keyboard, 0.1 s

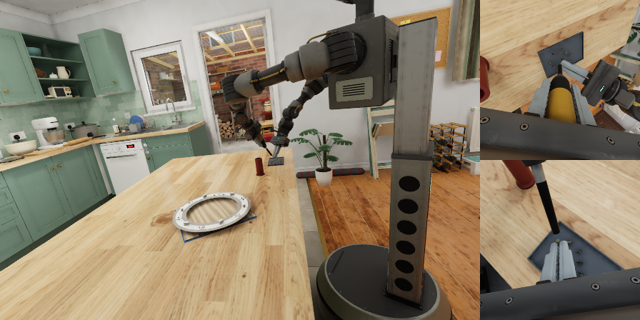R 154 392 1351, -47 79 -39, -64 0 77, 2. L 82 284 1293, 44 82 36, 50 -56 66, 30. Base. Camera 440, -4 28 96, 99 15 0

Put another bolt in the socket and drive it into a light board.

R> x2 L> x29
